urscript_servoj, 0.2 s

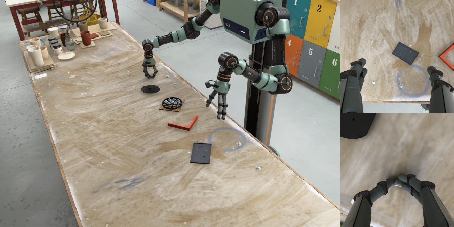R joints 13 38 62 37 -80 35, 447 -540 18, 0 0 -100, 62 -78 0, 15, tips 0 -18 146, 12 10 147, -12 18 147. L joints 12 30 120 25 -108 92, 503 358 257, 36 10 -93, -14 -98 -16, 126, tips 0 75 145, 12 -74 147, -12 -74 147. Torso joints 781. Base. Camera 1210 1394 1108, -35 -75 -57, -89 46 -6
servoj([0.2286, 0.6579, 1.0772, 0.6522, -1.4041, 0.6027]) # right
rq_move(225) # right
set_thumb([0.000, -0.018, 0.146]) # right
set_index([0.012, 0.010, 0.147]) # right
set_middle([-0.012, 0.018, 0.147]) # right
servoj([0.2087, 0.5302, 2.0860, 0.4439, -1.8772, 1.6101]) # left
rq_move(0) # left
set_thumb([0.000, 0.075, 0.145]) # left
set_index([0.012, -0.074, 0.147]) # left
set_middle([-0.012, -0.074, 0.147]) # left
set_torso([0.781])
set_base([0.000, 0.000, 0.0000])

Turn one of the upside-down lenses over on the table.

rq_move(231) # right
set_thumb([0.000, -0.017, 0.146]) # right
set_index([0.012, 0.005, 0.147]) # right
set_middle([-0.012, 0.017, 0.147]) # right
